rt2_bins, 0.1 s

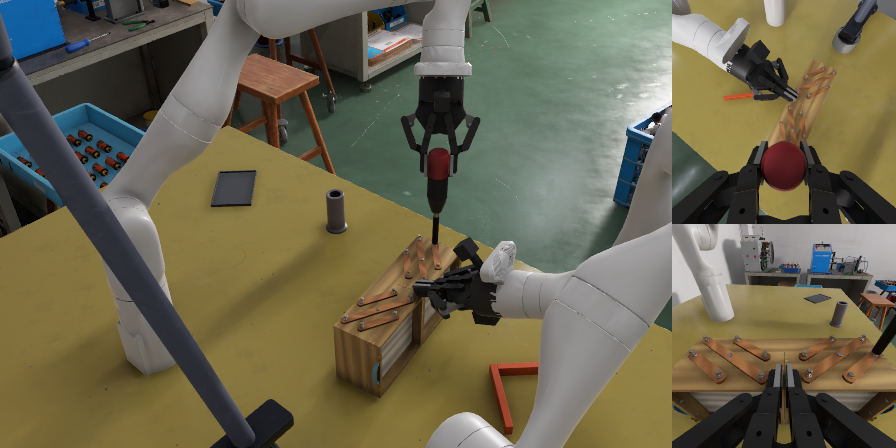R 388 -31 144, -13 92 -37, 99 14 0, 4. L 506 42 308, -40 -29 -87, -59 81 0, 35. Camera -348 -544 945, 57 56 -60, 68 -73 -4

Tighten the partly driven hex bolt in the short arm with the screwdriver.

0 128 128 128 128 128 128 234 128 128 128 128 128 128 194
